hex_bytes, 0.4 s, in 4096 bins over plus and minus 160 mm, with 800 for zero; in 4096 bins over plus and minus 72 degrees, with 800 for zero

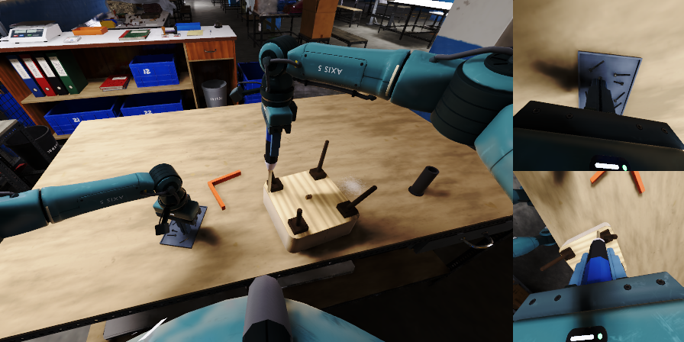R 42 323 436, 0 100 0, -13 0 99, 31. L -213 562 348, 0 100 0, -96 0 27, 2. Base. Head 2 43. Camera 577, 0 68 73, 100 0 0

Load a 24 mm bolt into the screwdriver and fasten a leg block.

7FF80289C800800800FF3800800800800800800F70800800800800800
